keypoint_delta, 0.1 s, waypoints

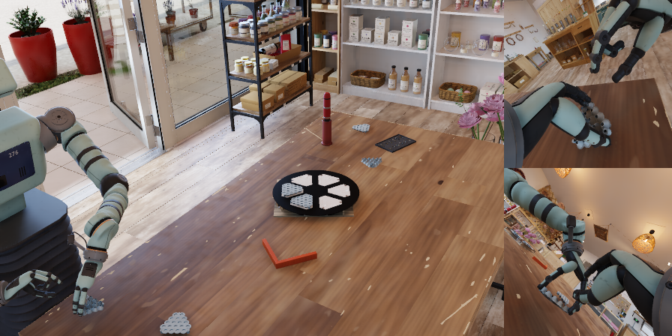R -581 892 1035, 81 57 14, 56 -82 9, 18, tips 13 18 104, 13 60 105, 5 36 63. L -527 948 1043, -32 95 -6, -6 4 100, 68, tips 13 3 104, 18 -74 105, 3 -80 105. Base. Camera 1007, -3 48 88, 100 7 0

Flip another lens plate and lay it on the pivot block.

R507504500499500501499500501t500500500i500500500m500500500 L515493502472487482471487511t500497501i499501500m501503500 B500499500
